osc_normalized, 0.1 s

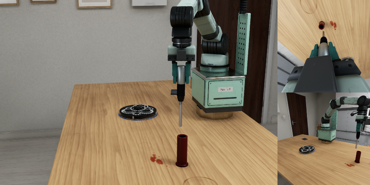R 321 513 324, 0 -1 -100, 97 -26 0, 34. Camera 613 1656 594, -11 -96 -26, -99 12 -2

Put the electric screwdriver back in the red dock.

[-0.006, 0.044, -0.025, 0.000, 0.000, 0.000, 1.00]
